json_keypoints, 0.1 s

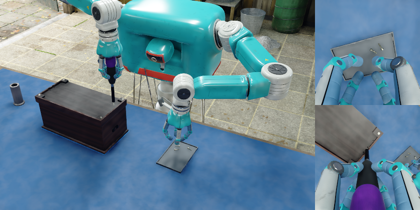R 456 -22 287, 0 0 -100, 18 98 0, 22, tips 0 -18 122, 17 0 122, 0 18 123, -17 0 122. L 430 211 76, -2 -8 -100, -90 -43 6, 24, tips 0 19 123, 19 0 123, 0 -19 123, -19 0 123. Base. Camera 1286 546 837, -75 -36 -56, -43 90 0
{"right": {"points": [455.7, -22.3, 407.4, 452.1, -42.6, 287.3, 459.7, -1.0, 287.5], "thumb": [0.0, -17.9, 121.7], "index": [17.5, 0.0, 122.2], "middle": [0.0, 17.8, 122.5], "ring": [-17.5, 0.0, 122.3]}, "left": {"points": [432.1, 221.3, 195.2, 409.8, 201.8, 76.8, 449.3, 220.8, 74.4], "thumb": [0.0, 18.9, 123.4], "index": [18.7, 0.0, 122.8], "middle": [0.0, -18.5, 123.2], "ring": [-18.8, 0.0, 123.5]}, "base": [0.0, 0.0, 0.000]}

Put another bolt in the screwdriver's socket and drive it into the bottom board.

{"right": {"points": [455.5, -22.3, 408.3, 453.3, -35.3, 288.2, 458.2, -8.3, 288.3], "thumb": [0.0, 6.0, 106.8], "index": [-14.3, -6.0, 99.3], "middle": [-1.0, -14.2, 99.5], "ring": [16.3, -6.0, 96.4]}, "left": {"points": [424.3, 222.8, 183.0, 401.1, 215.8, 63.5, 444.4, 221.5, 62.8], "thumb": [0.0, 19.0, 123.4], "index": [18.8, 0.0, 122.8], "middle": [0.0, -18.4, 123.0], "ring": [-18.9, 0.0, 123.4]}, "base": [0.1, 0.0, 0.000]}
